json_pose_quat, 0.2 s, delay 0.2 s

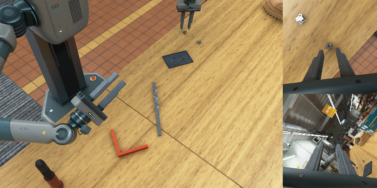R 616 -169 334, 10 94 33, 43 25 -86, 34. L 441 572 45, 0 0 -100, -70 -71 0, 34. Base. Camera 1058 -569 1020, -39 47 -79, 76 65 0
{"right": {"position": [0.616, -0.169, 0.334], "rotation": [0.787, -0.573, -0.091, -0.210], "gripper": 0.034}, "left": {"position": [0.441, 0.572, 0.045], "rotation": [0.000, 0.926, -0.378, 0.000], "gripper": 0.034}, "base": [0.000, 0.000, 0.000]}

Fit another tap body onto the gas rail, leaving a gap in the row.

{"right": {"rotation": [0.787, -0.573, -0.090, -0.210]}, "left": {"position": [0.440, 0.570, 0.024], "rotation": [0.001, 0.933, -0.359, -0.001], "gripper": 0.037}}
